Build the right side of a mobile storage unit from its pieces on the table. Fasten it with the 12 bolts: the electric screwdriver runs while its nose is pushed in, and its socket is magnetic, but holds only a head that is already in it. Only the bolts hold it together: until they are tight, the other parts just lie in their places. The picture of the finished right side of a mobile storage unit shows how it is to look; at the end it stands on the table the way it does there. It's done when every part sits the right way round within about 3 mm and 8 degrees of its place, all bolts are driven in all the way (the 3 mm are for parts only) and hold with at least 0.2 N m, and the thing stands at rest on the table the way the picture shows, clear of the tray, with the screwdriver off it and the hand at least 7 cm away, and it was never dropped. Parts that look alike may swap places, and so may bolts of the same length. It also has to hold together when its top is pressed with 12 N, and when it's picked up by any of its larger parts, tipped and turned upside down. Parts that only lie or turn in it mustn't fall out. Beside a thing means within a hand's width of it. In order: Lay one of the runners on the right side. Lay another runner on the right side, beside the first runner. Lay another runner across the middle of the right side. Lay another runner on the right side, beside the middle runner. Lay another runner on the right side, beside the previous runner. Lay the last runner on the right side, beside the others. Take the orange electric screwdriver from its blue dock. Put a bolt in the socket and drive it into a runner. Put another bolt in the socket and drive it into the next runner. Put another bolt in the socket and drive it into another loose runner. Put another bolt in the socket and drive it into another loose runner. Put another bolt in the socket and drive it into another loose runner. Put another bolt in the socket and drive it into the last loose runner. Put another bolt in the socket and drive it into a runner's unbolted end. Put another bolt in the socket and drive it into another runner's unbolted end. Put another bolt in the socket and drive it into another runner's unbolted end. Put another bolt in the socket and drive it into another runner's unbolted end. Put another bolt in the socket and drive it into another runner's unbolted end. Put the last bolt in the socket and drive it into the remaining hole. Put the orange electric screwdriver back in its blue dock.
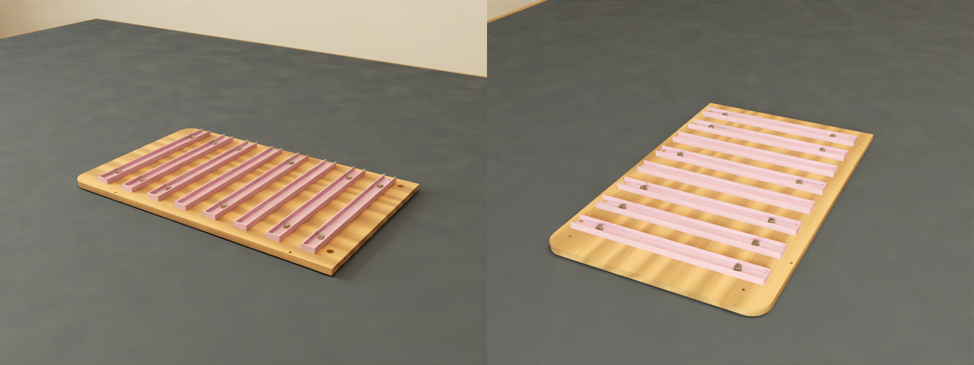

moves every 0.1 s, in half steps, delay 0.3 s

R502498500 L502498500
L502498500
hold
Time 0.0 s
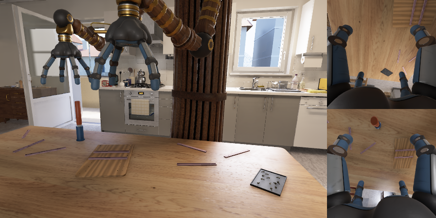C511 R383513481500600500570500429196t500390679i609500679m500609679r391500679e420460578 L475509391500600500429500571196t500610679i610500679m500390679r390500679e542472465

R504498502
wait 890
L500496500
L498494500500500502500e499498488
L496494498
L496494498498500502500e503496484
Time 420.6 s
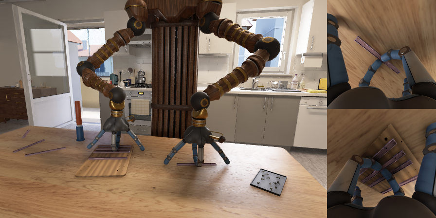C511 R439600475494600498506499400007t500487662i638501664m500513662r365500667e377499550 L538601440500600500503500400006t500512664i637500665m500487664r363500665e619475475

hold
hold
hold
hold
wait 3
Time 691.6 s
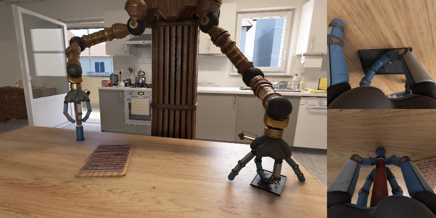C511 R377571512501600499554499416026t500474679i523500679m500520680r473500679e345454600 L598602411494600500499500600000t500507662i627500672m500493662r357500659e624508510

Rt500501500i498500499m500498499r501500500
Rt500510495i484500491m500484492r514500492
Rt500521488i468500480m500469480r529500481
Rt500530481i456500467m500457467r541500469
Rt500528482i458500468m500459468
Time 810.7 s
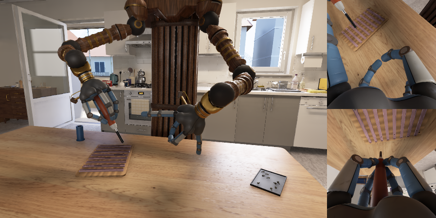C511 R440552443543590492573470561022t500475677i520499678m502517678r480503677e362465537 L510568434443569544512455588005t500512663i646500657m500488663r354500657e605505493

R456522494505490535500 L547510496510476477500e520492500
R458524494505492533500 L545510496510474479500
R466524495504492528500e526480454 L545510496510474479500
R484520501501496516500 L544510498510474479500
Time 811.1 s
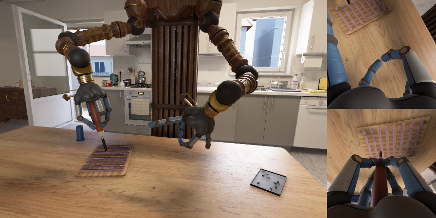C511 R429558441518598497574488566022t500475677i520499678m502517678r480503677e365457527 L520571433448575540486447584005t500512663i646500657m500488663r354500657e610505496

R496512502499500506500 L545510496508472479500
R500504504500500502500 L542510498508472479500
L545510496508472479500e512490501
L545510496508472481500
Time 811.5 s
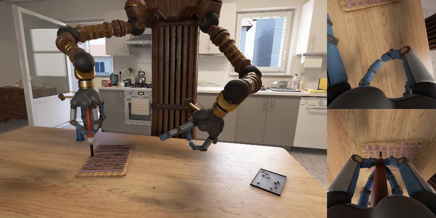C511 R423564439502600500573499569022t500476677i520499678m502517678r480503677e368455521 L532574431453582534457445572005t500512663i646500657m500488663r354500657e615505499

L545512496508472481500
L544512498506472480500
L544510498506472480500
R502496502 L544510498506470482500
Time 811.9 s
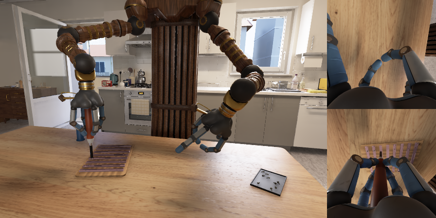C511 R423564440502600500573499569022t500476677i520499678m502517678r480503677e369455521 L540576430458586531437449559005t500512663i646500657m500488663r354500657e618505501

L544510498504470482500e513498509
L544510498504470482500
L544510498504470482500
L542510498503468484500
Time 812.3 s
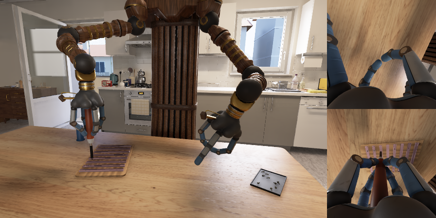C511 R423564440502600500573499569022t500476677i520499678m502517678r480503677e369455521 L550580429464590526419456539005t500512663i646500657m500488663r354500657e622506505

L542510498503468484500
L542510498501468484500e509498507
L542510498501468484500
L544510498501468484500
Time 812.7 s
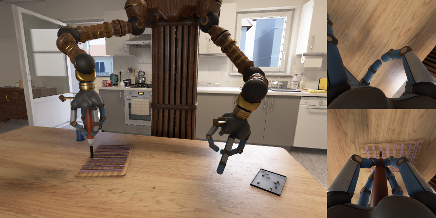C511 R423564440502600500573499569022t500476677i520499678m502517678r480503677e369455521 L561582428470593521407466516005t500512663i646500657m500488663r354500657e624507509

L544510498501468484500
L542508498499468486500
L542508498499468486500
L544512498499468486500e505504508
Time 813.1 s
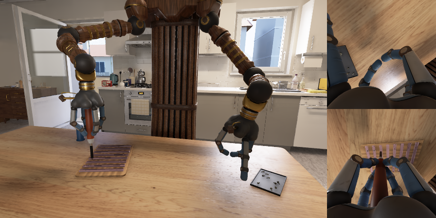C511 R423564440502600500573499569022t500476677i520499678m502517678r480503677e369455521 L572585427478596515403479488005t500512663i646500657m500488663r354500657e626508513

L545514496497468488500
L543512494497468488500
L541510496497466488500
L542510498497466488500
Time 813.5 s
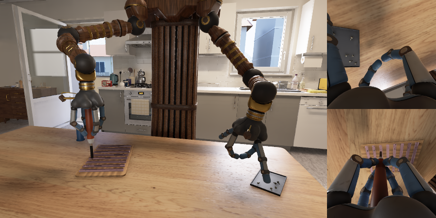C511 R423565440502600500573499569022t500476677i520499678m502517678r480503677e369455521 L582589425484598510407488464005t500512663i646500657m500488663r354500657e627510517

L544510498497466488500e499502508
L545512496495466488500
L543512496495468488500
L540510498497470490500
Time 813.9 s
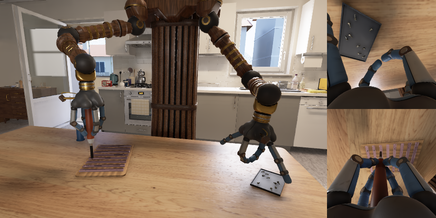C511 R423564440502600500573499569022t500476677i520499678m502517678r480503677e369455521 L592591424491599505420496440005t500512663i646500657m500488663r354500657e627512521

L536506497497474492500
L524504498497482494500e500500498
L512502501499488494500
L506500503
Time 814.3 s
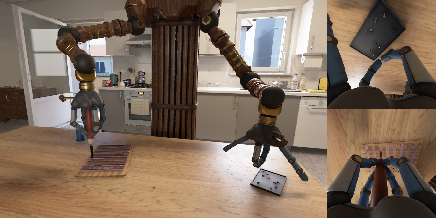C511 R423564440502600500573499569022t500476677i520499678m502517678r480503677e369455521 L601594422497600502434499425005t500512663i646500657m500488663r354500657e626514524

hold
hold
hold
hold
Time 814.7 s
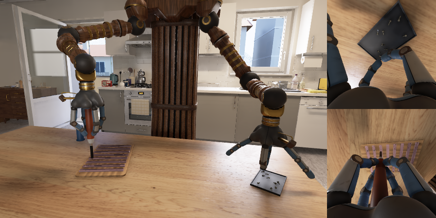C511 R423564440502600500573499569022t500476677i520499678m502517678r480503677e369455521 L603595422500600501440501420005t500512663i646500657m500488663r354500657e626514524

hold
Ri459501469
hold
hold
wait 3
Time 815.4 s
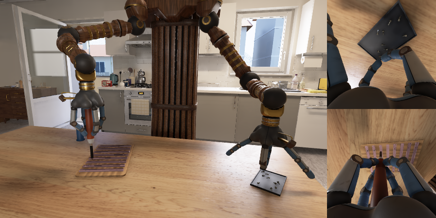C511 R423564440502600500573499569022t500476677i520499678m502517678r480503677e369455521 L603595422500600501440501420005t500512663i646500657m500488663r354500657e626514524

hold
hold
hold
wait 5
Ri459502469
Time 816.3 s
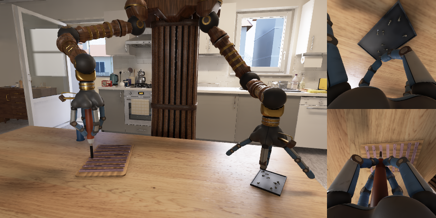C511 R423564440502600500573499569022t500476677i520499678m502517678r480503677e369455521 L603595422500600501440501420005t500512663i646500657m500488663r354500657e626514524

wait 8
Rr538495471
hold
hold
hold
hold
hold
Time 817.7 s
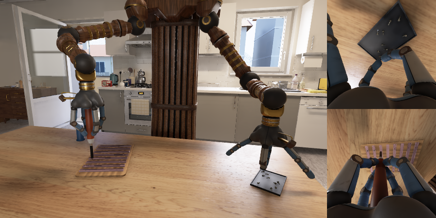C511 R423564440502600500573499569022t500476677i520499678m502517678r480503677e369455521 L603595422500600501440501420005t500512663i646500657m500488663r354500657e626514524

hold
hold
hold
hold
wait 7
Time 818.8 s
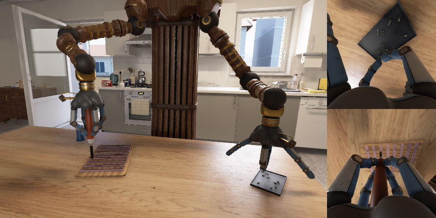C511 R423564440502600500573499569022t500476677i520499678m502517678r480503677e369455521 L603595422500600501440501420005t500512663i646500657m500488663r354500657e626514524

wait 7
Ri459501469
hold
hold
hold
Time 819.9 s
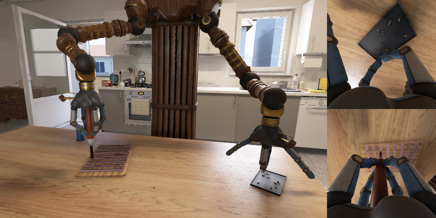C511 R423564440502600500573499569022t500475677i520499678m502517678r480503677e369455521 L603595422500600501440501420005t500512663i646500657m500488663r354500657e626514524

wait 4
Rm502462471
hold
hold
hold
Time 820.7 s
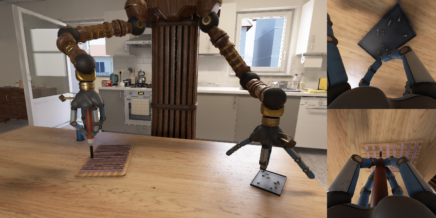C511 R423564440502600500573499569022t500475677i520499678m502517678r480503677e369455521 L603595422500600501440501420005t500512663i646500657m500488663r354500657e626514524

hold
hold
Rm501462471
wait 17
Ri459502469
hold
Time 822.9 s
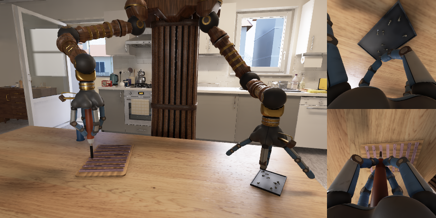C511 R423564440502600500573499569022t500475677i520499678m502517678r480503677e369455521 L603595422500600501440501420005t500512663i646500657m500488663r354500657e626514524

hold
hold
hold
hold
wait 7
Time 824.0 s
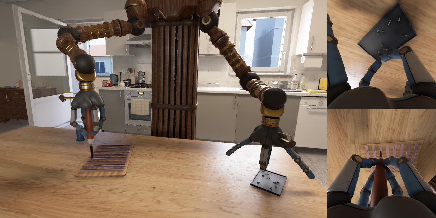C511 R423564440502600500573499569022t500475677i520499678m502517678r480503677e369455521 L603595422500600501440501420005t500512663i646500657m500488663r354500657e626514524

L500498502498500500500
R498502504 L502506500496502498500
R496506504 L504514496494504495500
R496508504 L507524495493504493500
R496508504 L507530493493502491500
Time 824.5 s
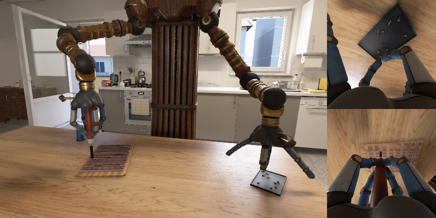C511 R423565440502600500573499569022t500475677i520499678m502517678r480503677e369455521 L604595422501600499439500420005t500512663i646500657m500488663r354500657e626514524

R496506504 L502526496e497500492
L500514500498502498500
L502506502
Lr502500502
